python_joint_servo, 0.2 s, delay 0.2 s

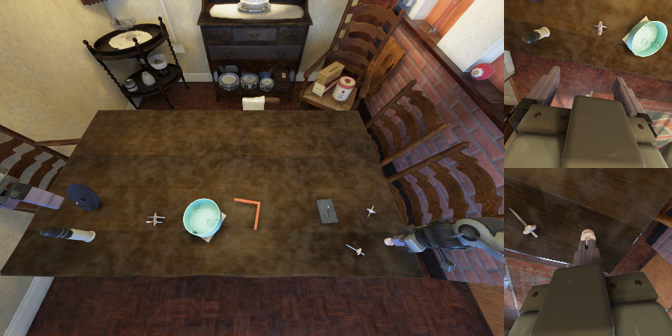R joints 92 92 -129 95 -53 -3 62, 284 -595 91, 1 0 -100, 50 -87 1, 3. L joints 8 128 -8 114 -75 34 113, 339 513 455, 0 0 -100, 0 -100 0, 94. Torso joints 724. Base. Head 0 62. Camera 224 0 838, 47 0 -88, 0 -100 0
right.servo_j([1.610, 1.604, -2.250, 1.660, -0.924, -0.055, 1.091])
right.gripper.move(0.003)
left.servo_j([0.131, 2.226, -0.132, 1.983, -1.302, 0.600, 1.977])
left.gripper.move(0.094)
torso.move(0.724)
base.move(0.000, 0.000, 0.000)
head.move(0.000, 1.081)

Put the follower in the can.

right.servo_j([1.668, 1.680, -2.146, 1.715, -1.092, -0.077, 1.072])
right.gripper.move(0.000)
left.servo_j([0.128, 2.219, -0.136, 1.988, -1.297, 0.588, 1.983])
torso.move(0.729)
